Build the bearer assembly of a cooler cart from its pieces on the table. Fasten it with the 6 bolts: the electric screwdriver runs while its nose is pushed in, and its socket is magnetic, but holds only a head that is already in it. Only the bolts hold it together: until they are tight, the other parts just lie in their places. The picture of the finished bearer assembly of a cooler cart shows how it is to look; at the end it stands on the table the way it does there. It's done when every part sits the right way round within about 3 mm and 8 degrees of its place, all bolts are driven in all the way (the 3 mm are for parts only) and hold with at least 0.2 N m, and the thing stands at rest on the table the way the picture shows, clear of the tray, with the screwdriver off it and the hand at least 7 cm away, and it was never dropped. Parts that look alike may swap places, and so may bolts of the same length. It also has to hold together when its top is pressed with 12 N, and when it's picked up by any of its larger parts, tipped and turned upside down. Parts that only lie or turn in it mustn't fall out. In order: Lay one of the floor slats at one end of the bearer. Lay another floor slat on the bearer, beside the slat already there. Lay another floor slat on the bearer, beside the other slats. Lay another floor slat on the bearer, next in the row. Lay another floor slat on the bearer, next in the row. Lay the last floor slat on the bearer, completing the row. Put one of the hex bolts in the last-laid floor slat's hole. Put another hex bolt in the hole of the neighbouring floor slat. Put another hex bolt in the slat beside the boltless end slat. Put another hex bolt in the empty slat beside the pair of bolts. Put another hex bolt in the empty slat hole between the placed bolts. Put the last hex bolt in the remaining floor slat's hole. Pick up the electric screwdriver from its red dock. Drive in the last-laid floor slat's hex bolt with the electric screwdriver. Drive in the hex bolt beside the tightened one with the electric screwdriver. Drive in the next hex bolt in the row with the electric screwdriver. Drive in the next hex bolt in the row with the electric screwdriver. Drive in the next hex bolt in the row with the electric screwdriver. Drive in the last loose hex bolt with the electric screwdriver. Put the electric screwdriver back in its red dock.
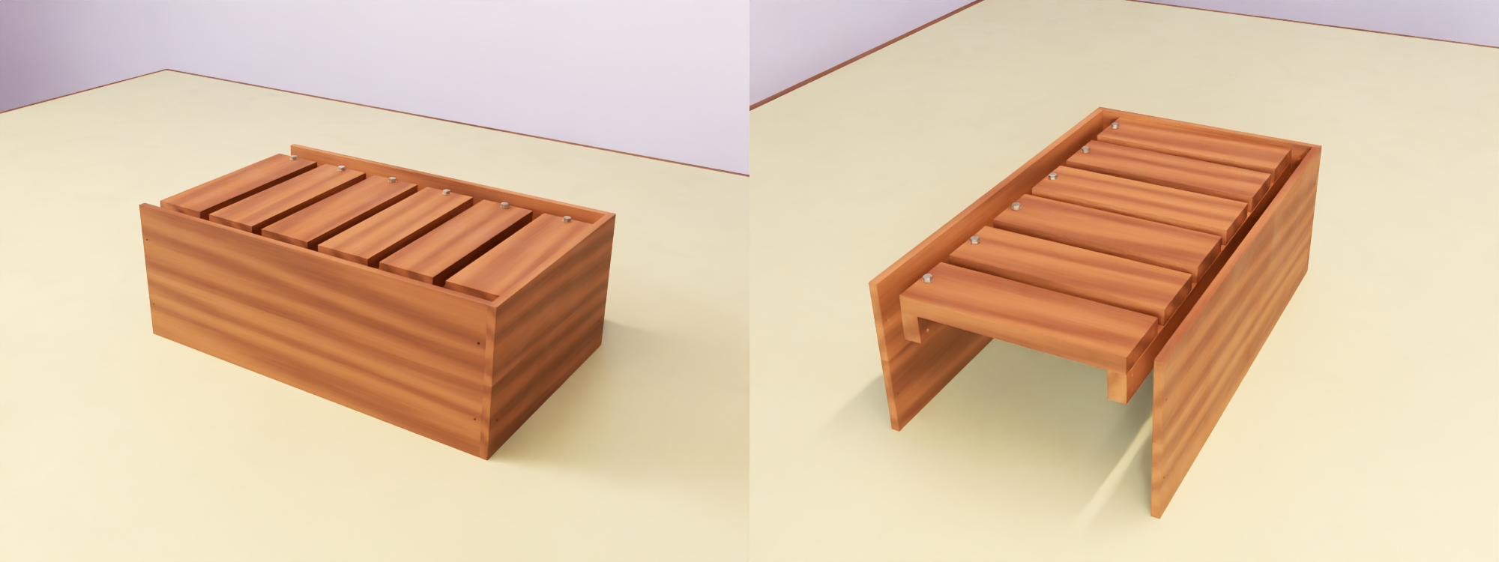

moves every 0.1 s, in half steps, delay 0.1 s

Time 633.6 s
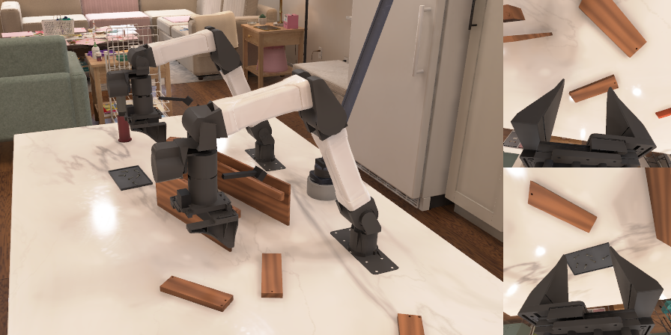C523 R432642634503600500536499407075 L485644497501600502536501407075

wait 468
R501500502500502500500
R500496506501508502500
R503494510503518503500
R510496518506536505500
R518498526508554504500
R522498531510572505500
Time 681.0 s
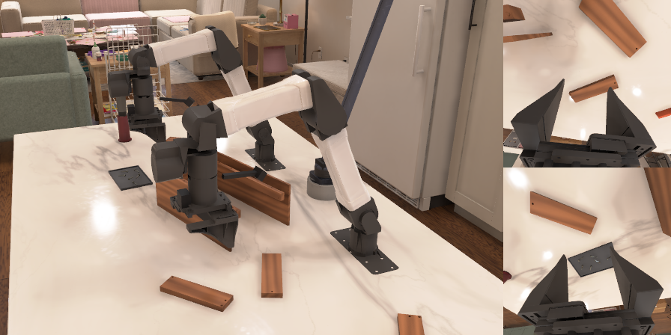C523 R434643637503600503515502401075 L485644497501600502536501407075

R522500531513584507497
R523504533513590509500
R523508533514592510500
R519512536514590510500
R516514537514590510500
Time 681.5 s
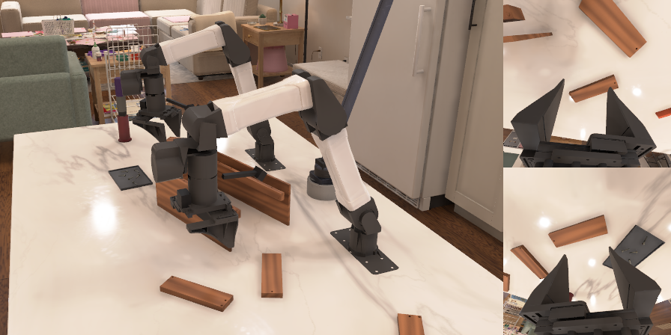C523 R440645644504599511445511417072 L485644497501600502536501407075

R515516541516592512500
R515516541517590514497
R516518545517590516507
R515518550517590516500
R516520552517586516500
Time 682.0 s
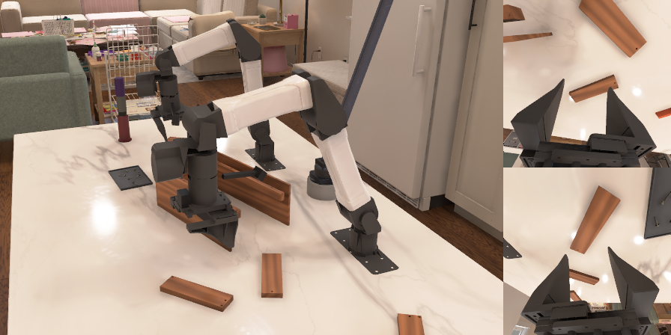C523 R444650654507598521403511481069 L485644497501600502536501407075

R515524550515580516500
R515530541515564514500
R510534532512548511503
R506540521508528506500
R504540513504514501496
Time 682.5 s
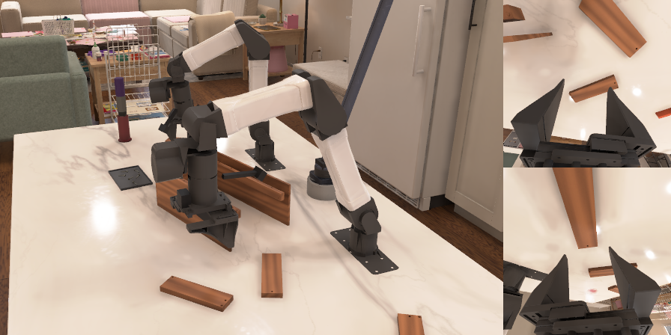C523 R447658662511596526404503529072 L485644497501600502536501407075

R502532508
R502522506
hold
hold
hold
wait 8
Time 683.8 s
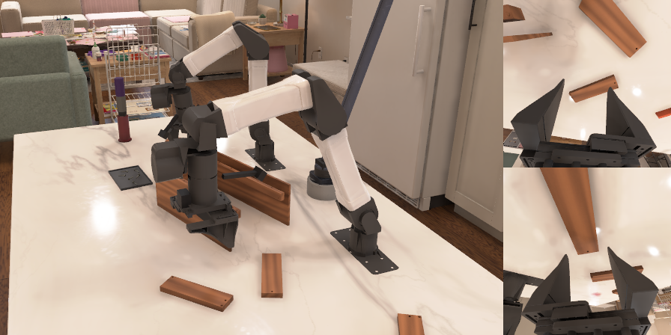C523 R447661662511596526405502530068 L485644497501600502536501407075

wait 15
R503514503
R503522501501502497496
R504530501499502498500
R503536501
R504532499
R502524499
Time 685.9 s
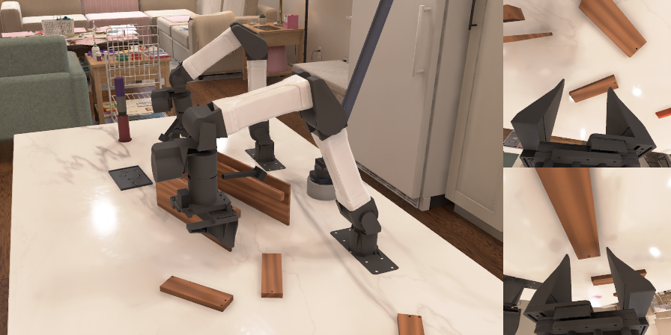C523 R447666662511596526405503531064 L485644497501600502536501407075

R503516501
R504512499499500498503
hold
R504510501499502498469
hold
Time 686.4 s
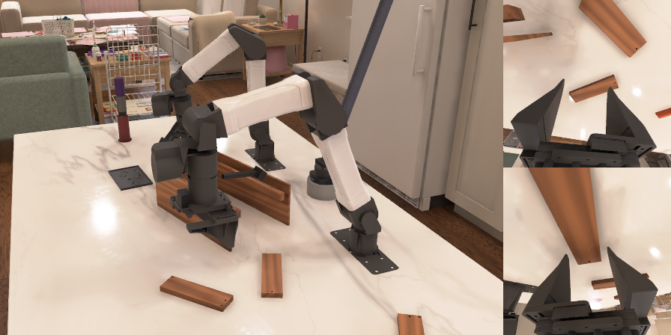C523 R447667662511596526405502531067 L485644497501600502536501407075

hold
hold
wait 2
R502506499499500498490
hold
hold
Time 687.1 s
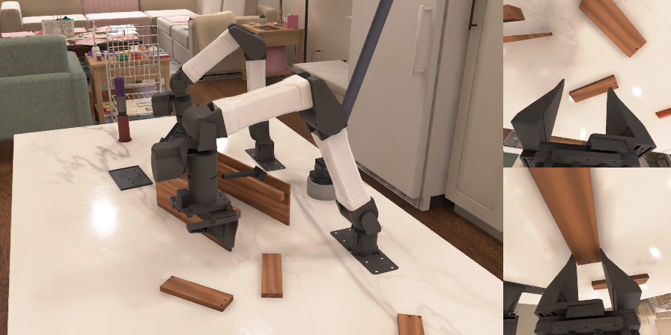C523 R448668662511596526405502531043 L485644497501600502536501407075

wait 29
R500500500 L497500499500504500500
R497488499499500503500 L494502495499510498500
R494472495 L482506489497522499500
R491454492497496505500 L464512480497538499500
R487440485497490505500 L448520474499558498496
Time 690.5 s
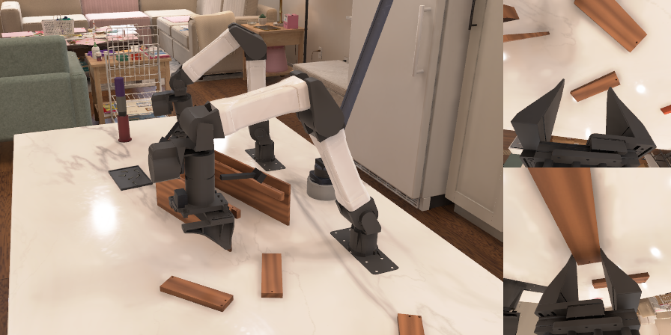C523 R448665662511596526405503530042 L482644495501600501523500403075

R485434478495482506500 L436530469499574496500
R480432462492470502500 L430536469499580496500
R475432447491452497500 L435538474499576496500
R472430431490436495500 L443542478497564497497
R477434417490424495500 L447548483497552499500
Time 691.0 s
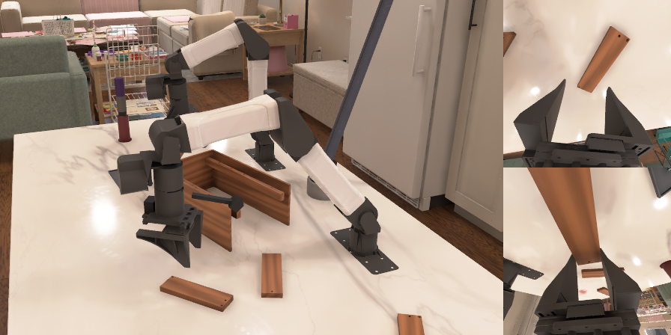C523 R443650652504597523400504500042 L467652488501600499464500407068

R487442410488418495500 L459556488497538497500
R492452406488414495500 L479558494499524496500
R494462406491412497500 L493550498501512496500
R493472404492410500500 L500538500
R496478405490412503500 L501528502
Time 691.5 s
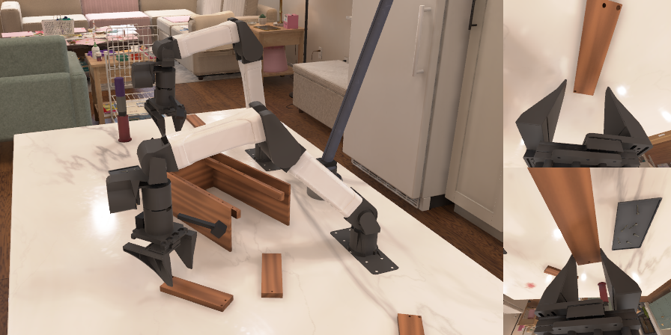C523 R440639631491599514426503433042 L462661487502600499448500414068

R502482411492420502500
R505486415494422502500
R507488408495416504500 L501516502
R512488404495410504500
R517488400494408506500
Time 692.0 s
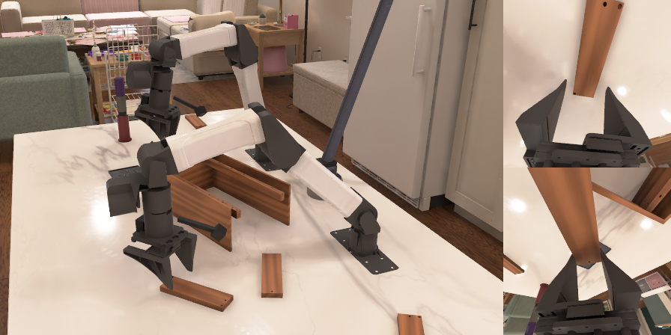C523 R442635611483599501486499401042 L462662487503600499448500414068

R521488399494408508500
R523490399494410508500
R524494402495412510500
R526500408495420510500
R526508427498436507500
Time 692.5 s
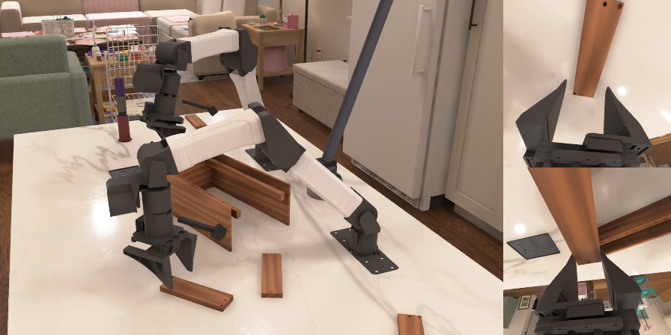C523 R448633589481597485557498418042 L462662487503600499448500414068

R520522450499456504500
R514526471499472503500
R509518482496486501500
R506510494496494501500
R506504498
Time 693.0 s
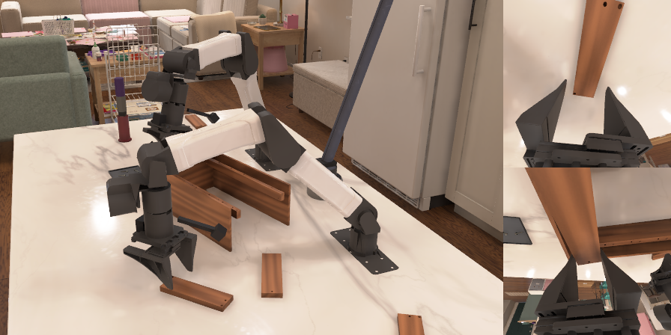C523 R451637583482596481572499431042 L462662487503600499448500414068

R506498498
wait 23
R503490497
R500494500
R497500503494500502500
R497502505
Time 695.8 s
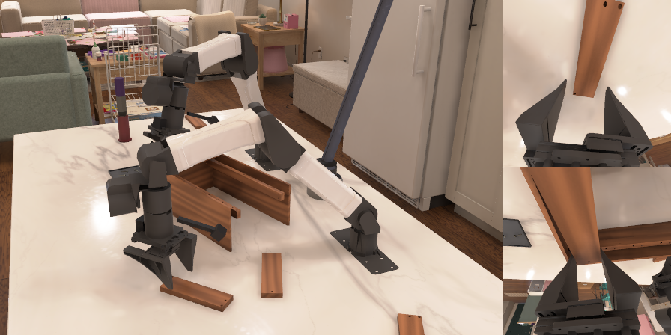C523 R451639583483597481572499431042 L462662487503600499448500414068

R497500505
hold
hold
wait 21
R498490501
R494492502497500503500
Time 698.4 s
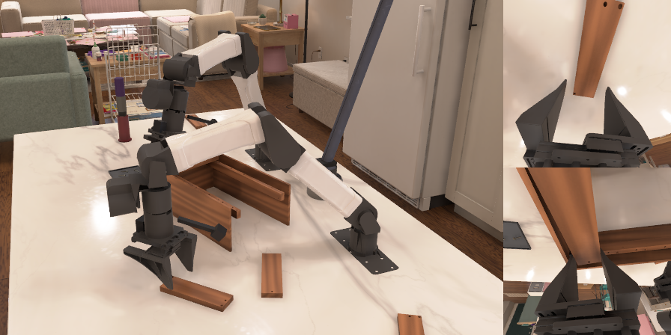C523 R450641584482597481572499431042 L462662487503600499448501414068

R495494504497502503500
R495498504499504503500
R495500506
R495502506
R497504505501502502500
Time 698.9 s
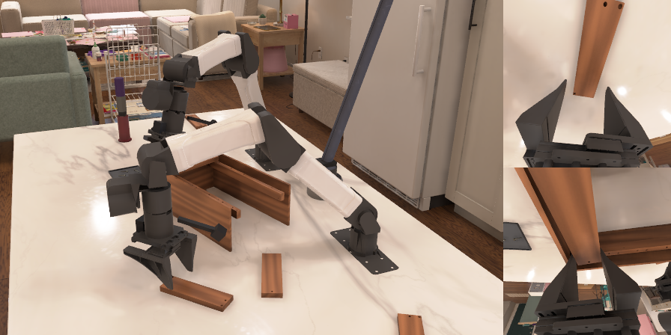C523 R450642584482597481571500430042 L462662487503600499448501414068

hold
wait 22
R497500505501502502514
R497496503
R494490502499502503500
R489488505499502504489
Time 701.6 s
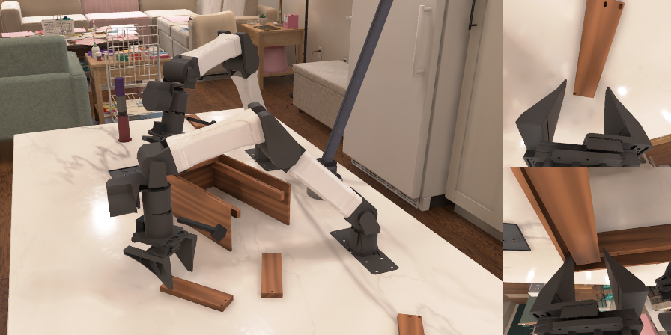C523 R451642584483597480571499430056 L462662487503600499448501414068

hold
R489486505
R489480505
R489476505501502504500
R490476507503504501500
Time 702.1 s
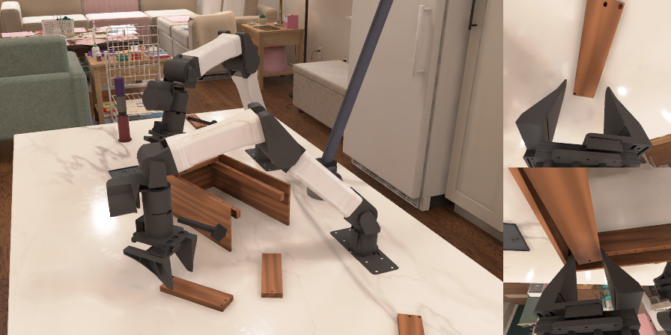C523 R451641584483596480571499430045 L462662487503600499448501414068

R488482510504508501500
R487490512506512498512
R488498514508514498500
R490504514506514498528
R492506509504512499500
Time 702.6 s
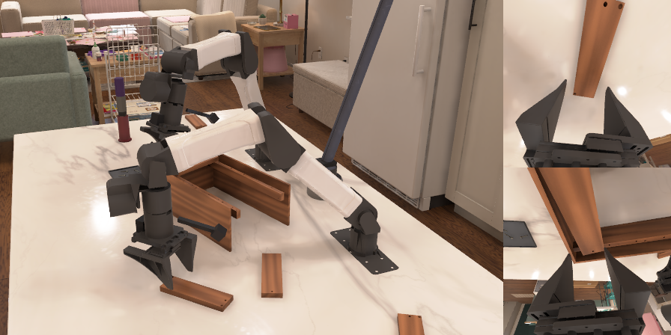C523 R449637586481597483567500426068 L462662487503600499448501414068

hold
R495506506504504499500
hold
hold
R495504504
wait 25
R498510501
R503520497504500499500
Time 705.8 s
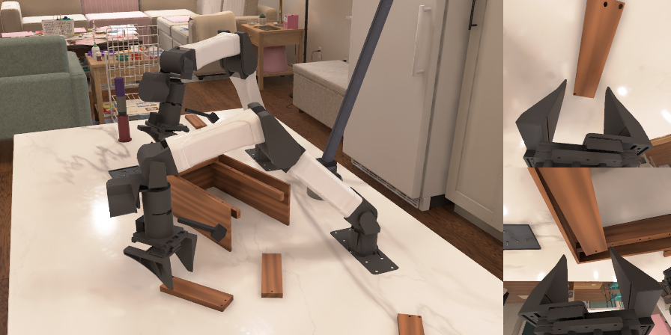C523 R449637586482597484565500424075 L462662487503600499448501414068

R503526495
R503526497503500501500
R504522499501500502500
R506516500499500503500
R504504499
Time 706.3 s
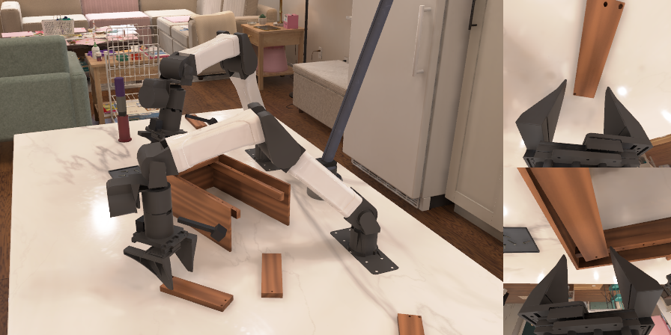C523 R450642586482597485565500424075 L462662487503600499448501414068

hold
hold
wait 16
R499486498497502503493
R499484498495502504500
R501480497494502502495
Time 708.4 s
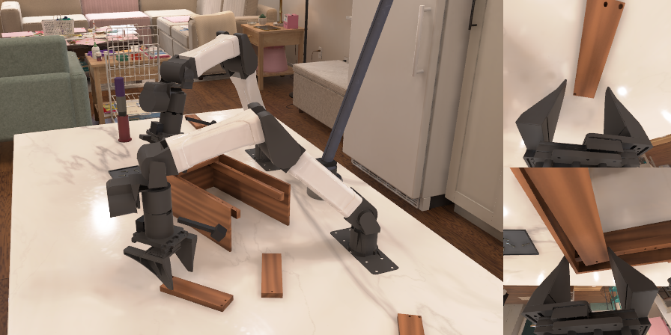C523 R450642586482597485565500424068 L462662487503600499448501415068

R500482500496500501500
R499488504496498501495
R497488505
R499490503496500499495
R497490503496500499500
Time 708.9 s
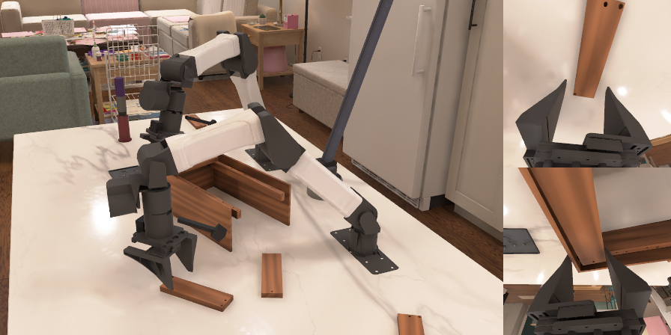C523 R449642587482597484565500424053 L463662487503600499448501414068

R496490501496500501495
R497490503
R497490503
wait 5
R497490503496498501511
hold
R498492501
